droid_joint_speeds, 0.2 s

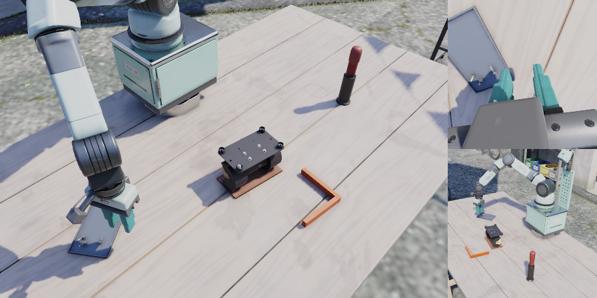R joints 69 61 32 88 -43 43 -133, 365 -434 88, 0 0 -100, 91 42 1, 30. Camera 879 -612 814, -51 49 -71, 70 71 -1

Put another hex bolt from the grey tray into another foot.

[0.29, 0.25, 0.14, -0.31, -0.15, 0.18, -0.95, 0.68]
